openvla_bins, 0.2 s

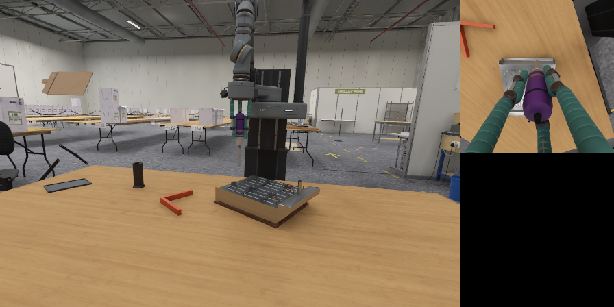R 37 -74 866, -2 98 20, -2 -20 98, 36. Base. Camera 1086, 2 -98 -19

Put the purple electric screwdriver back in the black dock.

91 124 128 128 128 128 1 128 128 128
